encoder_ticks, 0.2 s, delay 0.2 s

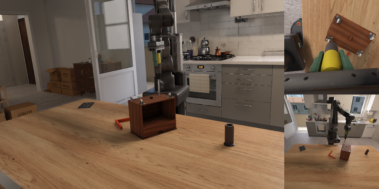R joints -27 9 99 0 72 119, 396 103 360, 0 0 -100, 100 -3 0, 38. Torso joints 495. Base. Camera 1608 633 503, -86 -45 -23, -45 89 -7
1736,2156,3179,2048,2863,3400,38,495,0,0,2048

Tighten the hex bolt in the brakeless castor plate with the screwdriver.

1736,2157,3182,2048,2859,3400,28,495,0,0,2048
